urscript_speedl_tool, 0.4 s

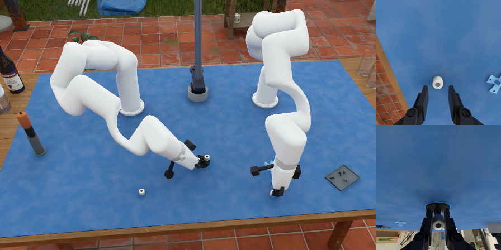R 25 995 792, 44 82 37, -63 0 77, 20. L 328 994 667, 0 100 0, 12 0 99, 36. Camera 1045, 0 71 70, 100 0 0

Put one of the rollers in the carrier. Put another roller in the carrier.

speedl(in_tool([0.002, 0.001, 0.002, 0.00, 0.00, 0.00]), a=5) # right
rq_move(254) # right
speedl(in_tool([0.000, 0.000, 0.000, 0.00, 0.00, 0.00]), a=5) # left
rq_move(151) # left
